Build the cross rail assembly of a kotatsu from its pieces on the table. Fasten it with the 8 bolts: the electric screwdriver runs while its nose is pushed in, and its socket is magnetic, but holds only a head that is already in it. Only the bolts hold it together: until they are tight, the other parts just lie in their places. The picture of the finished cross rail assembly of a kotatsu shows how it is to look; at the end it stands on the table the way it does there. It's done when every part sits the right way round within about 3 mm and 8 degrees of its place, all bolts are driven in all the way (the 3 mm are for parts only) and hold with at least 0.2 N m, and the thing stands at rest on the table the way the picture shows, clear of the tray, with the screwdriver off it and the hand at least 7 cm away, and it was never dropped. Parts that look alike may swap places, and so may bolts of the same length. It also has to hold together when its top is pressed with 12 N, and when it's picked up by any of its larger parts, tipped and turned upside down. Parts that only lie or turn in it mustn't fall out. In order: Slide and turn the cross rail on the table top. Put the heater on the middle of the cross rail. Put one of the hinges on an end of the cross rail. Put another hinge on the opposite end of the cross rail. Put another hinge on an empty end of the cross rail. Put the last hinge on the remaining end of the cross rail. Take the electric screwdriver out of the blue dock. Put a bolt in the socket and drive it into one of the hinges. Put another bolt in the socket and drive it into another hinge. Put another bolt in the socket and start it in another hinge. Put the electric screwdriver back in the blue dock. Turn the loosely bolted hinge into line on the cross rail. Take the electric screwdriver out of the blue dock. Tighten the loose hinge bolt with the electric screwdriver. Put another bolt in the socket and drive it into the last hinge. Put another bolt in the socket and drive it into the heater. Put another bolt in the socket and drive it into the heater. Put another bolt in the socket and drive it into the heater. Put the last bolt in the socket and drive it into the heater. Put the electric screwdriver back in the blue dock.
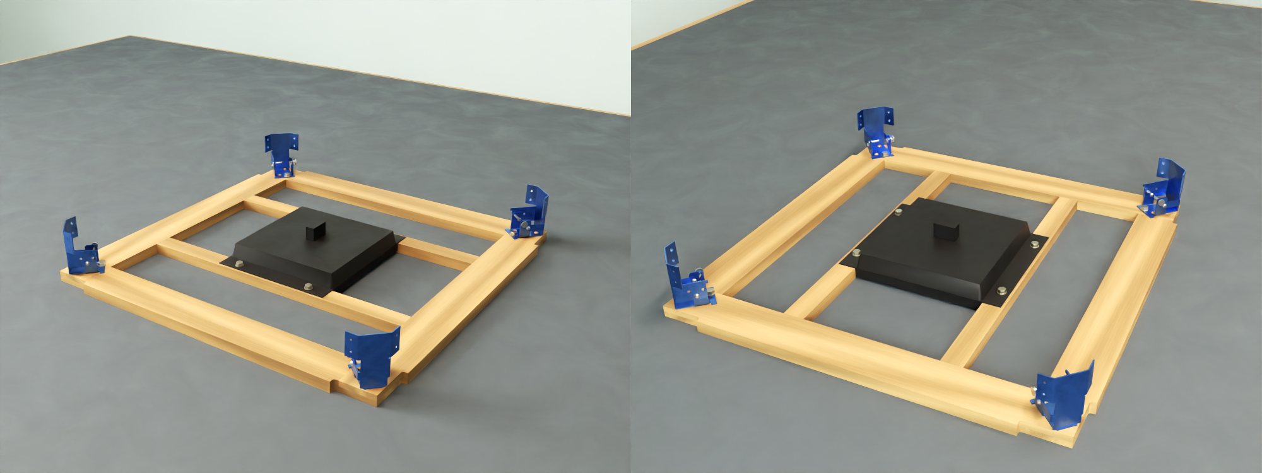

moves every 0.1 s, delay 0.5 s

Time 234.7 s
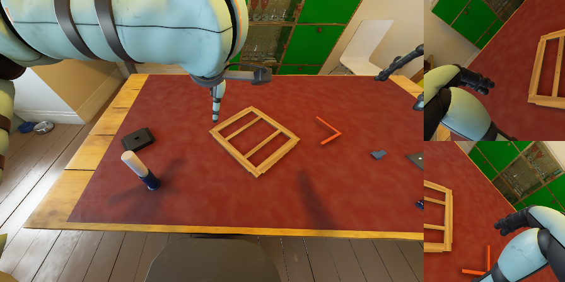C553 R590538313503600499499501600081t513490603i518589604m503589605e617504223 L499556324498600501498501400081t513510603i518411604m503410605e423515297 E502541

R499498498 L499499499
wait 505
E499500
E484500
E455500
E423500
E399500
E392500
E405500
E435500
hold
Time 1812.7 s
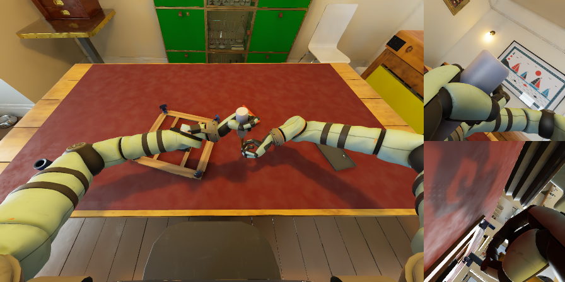C557 R528617322412531537466514407000t515536590i516544591m506538553e611562281 L528573312583485446450523416000t531445585i516471561m504472560e412585289 E500546

R517501508
R518500509
R515499507
R509498503
hold
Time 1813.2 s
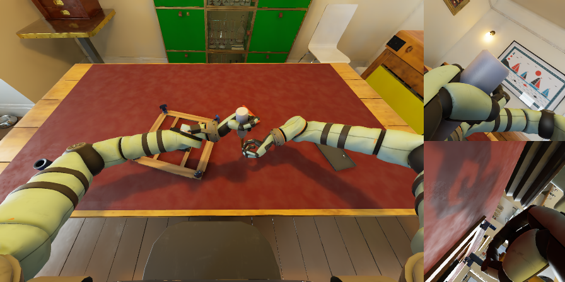C557 R530618323412531537466514407000t514536590i516544592m506537553e611562280 L528573312583485446450523416000t531445585i516471561m505472560e413585289 E500546

Lm500490487
R499499499
hold
hold
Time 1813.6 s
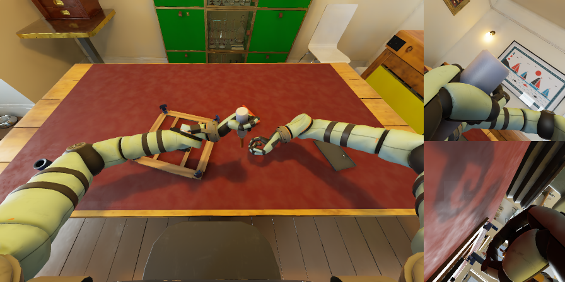C557 R537618327412531537466514407000t514536590i516544592m506537553e612562280 L528573312583485446450523416000t531445585i516471561m505472560e412585289 E500546

hold
Lm499490487
hold
hold
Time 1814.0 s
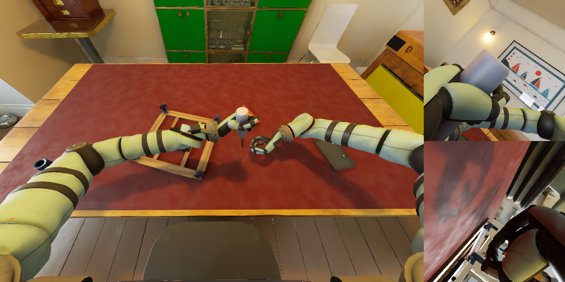C557 R538619327412531537466514407000t514536590i516544592m506537553e612562280 L528573312583485446450523416000t531445585i516471561m505472560e412585289 E500546

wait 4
Lm500490487
hold
hold
Lm501490488
hold
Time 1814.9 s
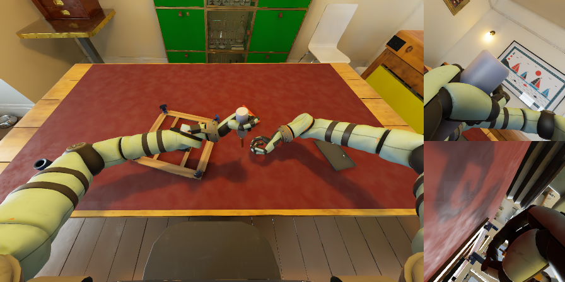C557 R538618327412531537466514407000t514536590i516544592m506537553e612562280 L528573312583485446450523416000t531445585i516471561m504472560e412585289 E500546

hold
hold
hold
hold
Lm500490487
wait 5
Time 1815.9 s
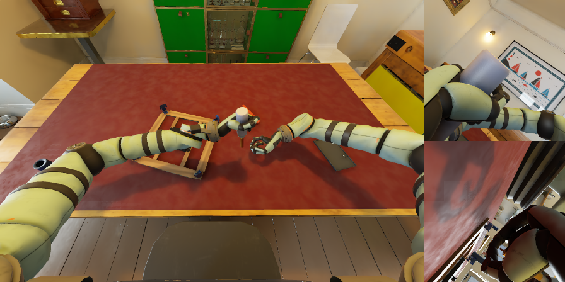C557 R538618327412531537466514407000t514536590i516544592m506537553e612562280 L528573312583485446450523416000t531445585i516471561m505472560e412585289 E500546

hold
hold
hold
hold
Lm499490487
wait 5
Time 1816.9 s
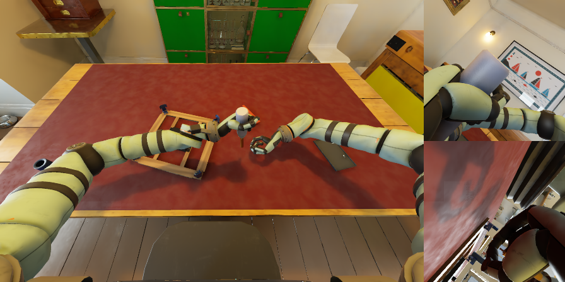C557 R538618327412531537466514407000t514536590i516544592m506537553e612562280 L528573312583485446450523416000t531445585i516471561m504472560e412585289 E500546

Lm500490487
hold
hold
hold
Lm501490487
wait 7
Lm500490487
hold
hold
hold
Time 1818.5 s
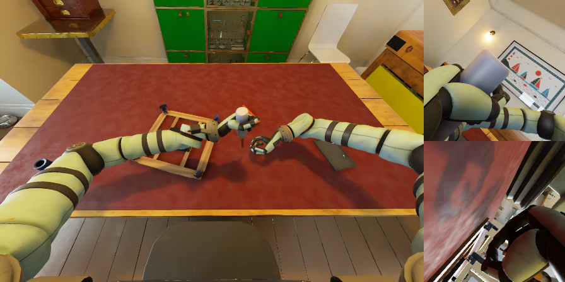C557 R538618327412531537466514407000t514536590i516544592m506537553e612562280 L528573312583485446450523416000t531445585i516471561m505472560e412585289 E500546

hold
hold
Lm499490487
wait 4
R503497498t501503498i501497498m500500501 L498494498
R509495496500499499500t500498499i500501499m500500505 L495489499m500490487
R521495497501495494500t500494500i499505500m500499507 L486488504500498501500
R534496501502490488500i499506500 L474490512499496502500
R542497504502486483500t500495501m499501503 L463495519499495502500m501490487
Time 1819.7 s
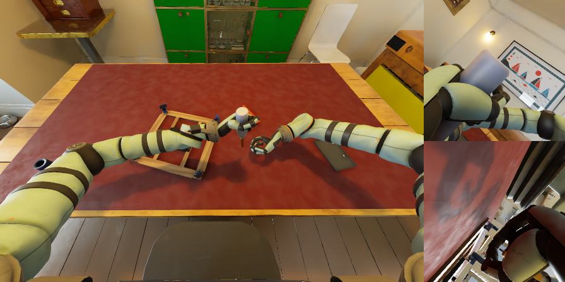C557 R538618327412531537466514407000t514536590i516544592m506537553e612562280 L528573312583485446450523416000t531445585i516471561m504472560e412585289 E500546

R545498505503484480500m499500502 L456500524499495503500
R547498505503483479500 L454501525498494503500
R548498505503483479500m500500502 L454500524498494503500
R549498506503483479500 L454500523498494503500
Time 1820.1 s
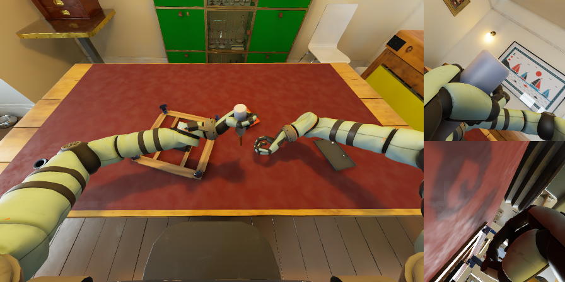C557 R545617327412536533472517406000t515533590i516547591m506537558e613557279 L523570313584486448452522415000t531445585i516471561m504472560e406581288 E500546

R549498507503483479500m500500501e484484516 L454500522498494503500
R548498507503483478500 L454500523498493504500
R547497507503483478500 L454499525498493504500
R548498506503483478500 L454500526499494503500
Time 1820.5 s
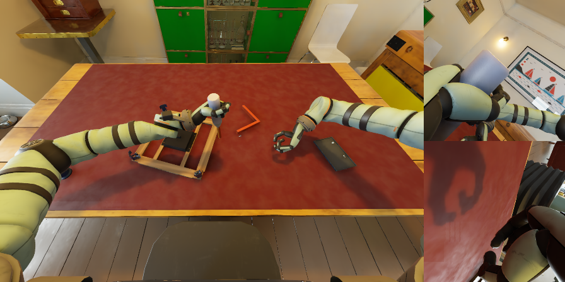C557 R565617329420559515501525403001t515529590i515550591m505537561e611549283 L504570324589488457459517410000t531445585i516471561m505472560e393573283 E500546

R550499506503483478500 L455500526499494503500
R550500506503483479500 L457503524498494503500m500490488
R548499505503483479500 L461506522498494503500
R548500505503483478500 L472515515499496503500
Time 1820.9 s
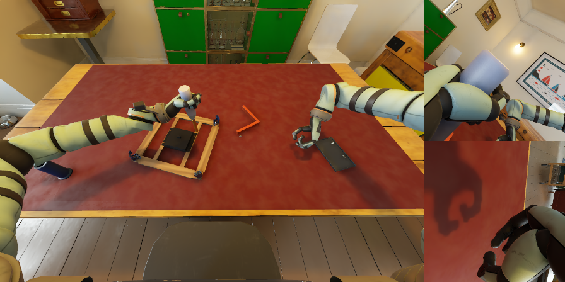C557 R587617333440580500533525409002t515529591i515550591m505537562e606543288 L484572335594491467468512406000t531445585i516471561m505472560e383563278 E500546

R548501505503483478500 L485524507500498502500m499490487
R541505504503485482500 L495523502500499501500
R531510502502489486500 L499516500
R519512500502493491500 L501508499i502491484
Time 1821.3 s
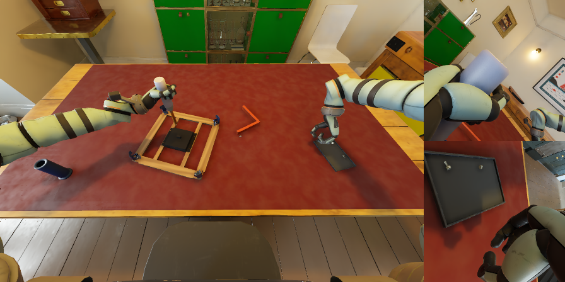C557 R610618336472596492563513424002t515529591i515550591m505537562e603541290 L462574348597494477477508403000t531445585i516471561m505472560e379558274 E500546

R507512499
R501507499 L500498498
R500501498500500499500
hold
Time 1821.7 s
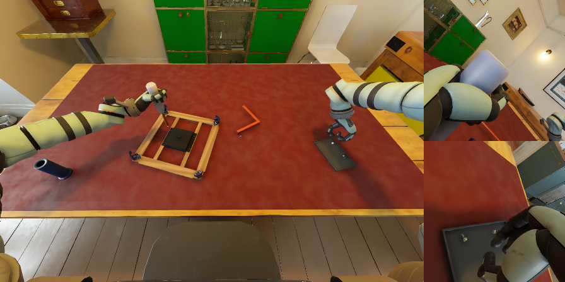C557 R626620338497600493578498438002t515529591i515550591m505537562e603543291 L457583351598495478479507403000t530445585i516471561m504472560e381562275 E500546

Lm500490488
R500499499 Lt499495497
hold
Lm501490487
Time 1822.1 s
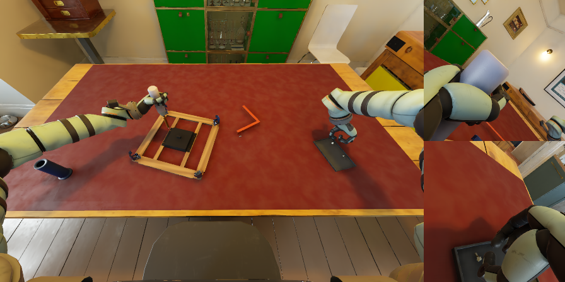C557 R630625338502600494581494441002t515529591i515550591m505537562e603545291 L457585351598496479479507402000t530445585i516471561m504472560e381563275 E500546

hold
hold
hold
hold
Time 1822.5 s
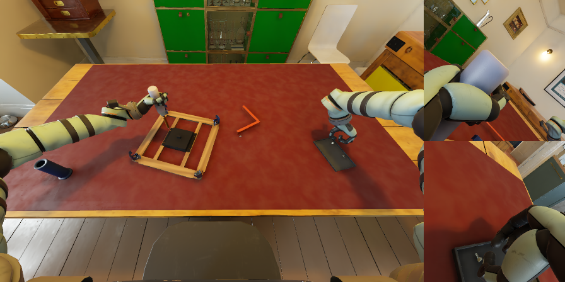C557 R630625338503600494581494441002t515529591i515550591m505537562e602546291 L457585351598496479479507402000t531445585i516471561m504472560e381563275 E500546

hold
hold
Lt498495497
Lm499490487
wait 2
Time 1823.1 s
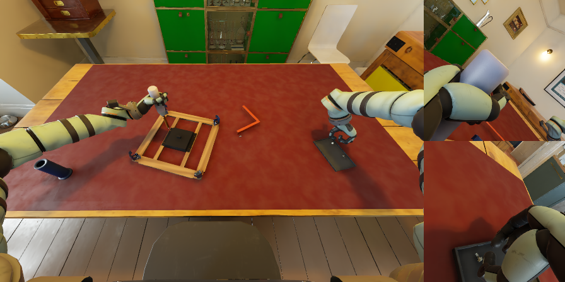C557 R630625338503600494581494441002t515529591i515550591m505537562e602546291 L457585351598496479479507402000t531445585i516471561m504472560e381563275 E500546

hold
hold
Lt497495498
hold
Li501491484
hold
hold
Lm501490488
Lt498495496
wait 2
Lt498495497
Lm500490487
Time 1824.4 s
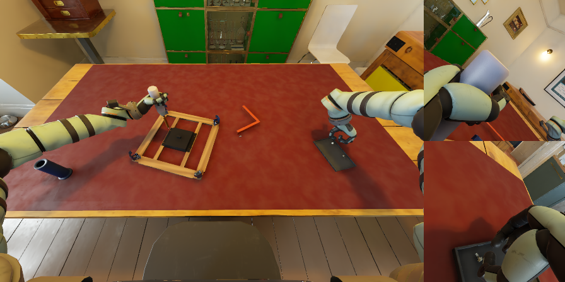C557 R630625338503600494581494441002t515529591i515550591m505537562e602546291 L457585351598496479479507403000t530446586i516471561m505472560e381563275 E500546

Li502491484
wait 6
L500499499
L502502499i503491485
L504505499499500501500
L504505499
L503504499t498495497
L502502499
L501500498
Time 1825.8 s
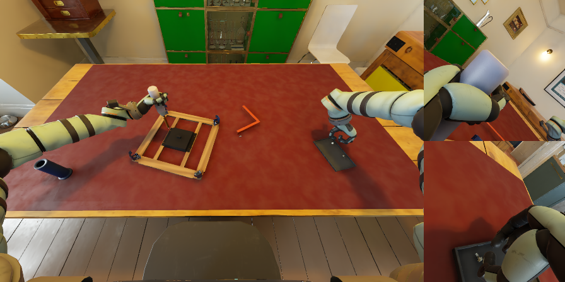C557 R630625338503600494581494441002t515529591i515550591m505537562e602546291 L458585351598496479479507403000t530445585i516471561m505472560e381564275 E500546

L500500498
Lt498495497
Li502492484m499490487
L500499499
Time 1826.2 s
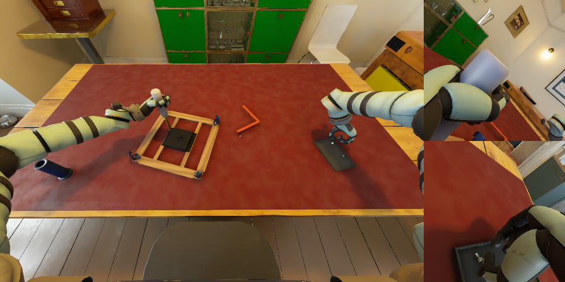C557 R630625338503600494581494441002t515529591i515550591m505537562e602546291 L459588351598496479479506402000t530445585i517471561m505472560e382565276 E500546

R499498499
hold
hold
hold
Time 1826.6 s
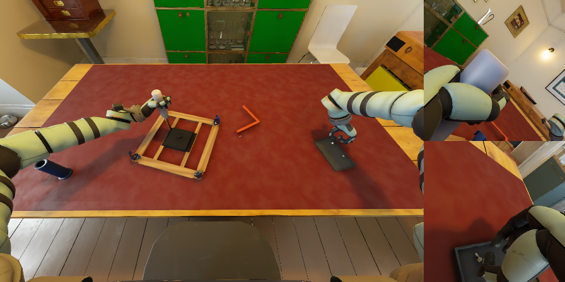C557 R630625338503600494581494441002t515529591i515550591m505537562e602546291 L459589351598496479479506402000t531445585i517471561m505472560e382565276 E500546

hold
Li501492484
Lm500490487
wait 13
L500497499m501490487
L500496499
L499495499
Li502492484
L499498498t499495497
L500499499
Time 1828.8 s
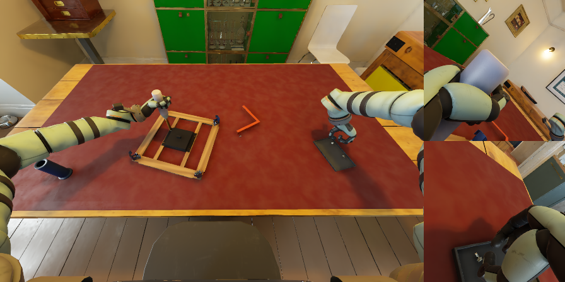C557 R630625338503600494581494441002t515529591i515550591m505537562e602546291 L459589351598496479479505402000t530445585i516471561m505472560e382565276 E500546

L500500499
L500500499m499490487
hold
hold
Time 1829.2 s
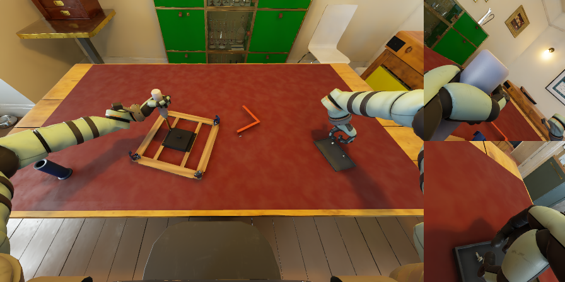C557 R630625338503600494581494441002t515529591i515550591m505537562e602545291 L459588351598496479479506402000t530445585i516471561m505472560e382565276 E500546

hold
hold
hold
hold
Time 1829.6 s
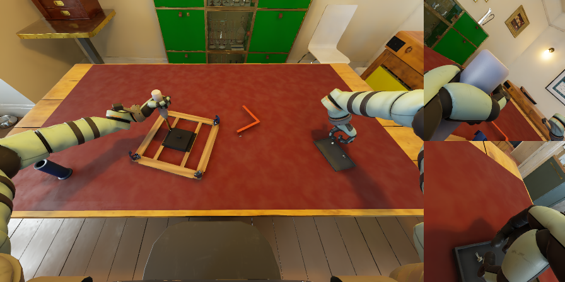C557 R630625338503600494581494441002t515529591i515550591m505537562e602545291 L459589351598496479479506402000t531445585i516471561m504472560e382565276 E500546

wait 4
Lt498494497
hold
Lm501490487
hold
hold
Lt497495497
hold
hold
Lm500491487
hold
hold
L500499499m499490487
L500501499
L500502498
L500503498
L499503499
L499504500
L499503500
L499502499
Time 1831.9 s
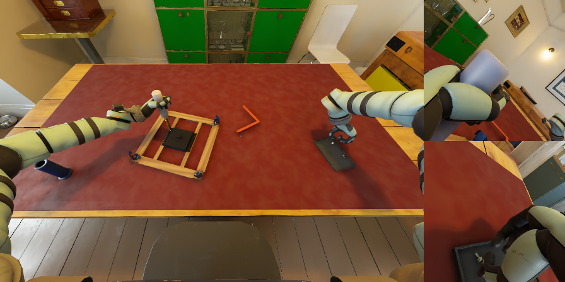C557 R630625338503600494581494441002t515529591i515550591m505537562e602545291 L459590351598496479479506402000t530445586i516471561m504472560e383566276 E500546

hold
L499502499
L499502500
Lm500490487
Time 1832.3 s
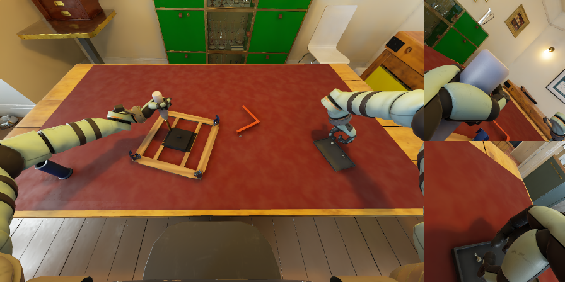C557 R630625339503600494581494441002t515529591i515550591m505537562e602546292 L459591351598496479479506402000t530445586i516471561m504472560e383566277 E500546

L498502499
hold
hold
L499503499i501492483
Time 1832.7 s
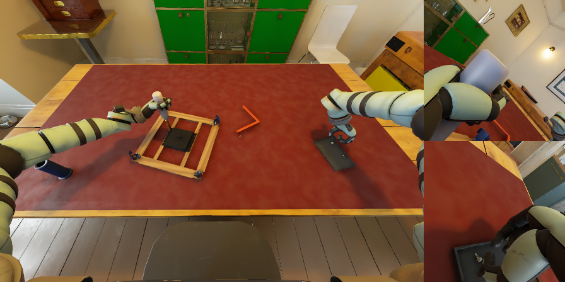C557 R630625339503600494581494441002t515529591i515550591m505537562e602546292 L459591351598497479479506402000t530445586i516471561m504472560e383566277 E500546

Lt498495496
L499502499
hold
hold
